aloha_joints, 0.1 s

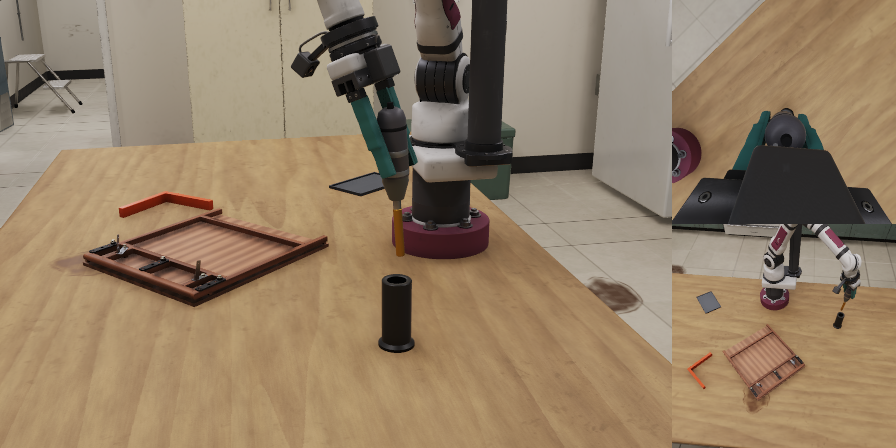R joints -53 18 96 2 80 -111, 159 367 1010, -31 22 -93, 73 68 -8, 36. Camera 360 1285 1254, -13 -94 -33, -99 14 -2
[-0.930, 0.323, 1.681, 0.031, 1.395, -1.938, 0.45]

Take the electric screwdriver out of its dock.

[-0.854, 0.394, 1.647, 0.094, 1.465, -1.784, 0.01]
